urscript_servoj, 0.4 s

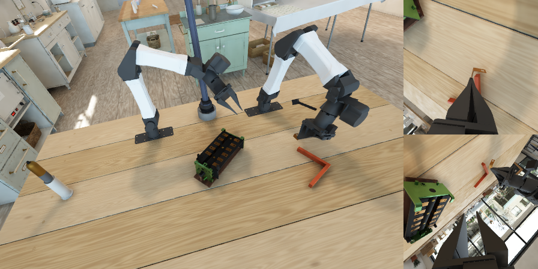R joints 78 -3 113 23 133 71, 226 89 173, 77 39 -50, -7 84 54, 23. L joints -14 15 102 63 68 -4, 355 308 70, 9 -37 -92, -15 91 -38, 0. Camera 820 -148 682, -70 9 -70, 23 97 -11
servoj([1.3699, -0.0468, 1.9759, 0.3948, 2.3148, 1.2424]) # right
rq_move(175) # right
servoj([-0.2392, 0.2551, 1.7858, 1.1007, 1.1787, -0.0745]) # left
rq_move(255) # left

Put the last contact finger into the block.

servoj([1.4038, -0.0305, 1.9802, 0.3376, 2.3611, 1.3180]) # right
servoj([-0.1657, 0.1142, 1.9583, 1.0656, 1.0030, 0.3448]) # left
